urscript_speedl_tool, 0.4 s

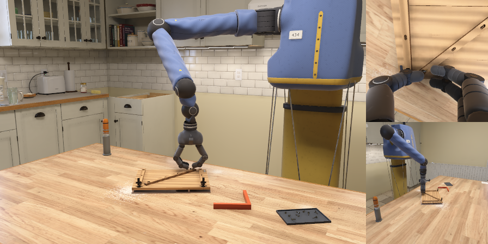R 32 482 1426, 0 100 0, -100 0 4, 12, tips 0 -18 159, 15 17 160, -15 16 160. Base. Camera 523, 0 19 98, 100 0 0

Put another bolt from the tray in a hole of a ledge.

speedl(in_tool([-0.015, 0.002, -0.043, 0.00, 0.00, 0.00]), a=5)
rq_move(234)
set_thumb([0.000, 0.000, 0.000])
set_index([0.000, 0.000, 0.000])
set_middle([0.000, 0.000, 0.000])
set_base([0.000, 0.000, 0.000])
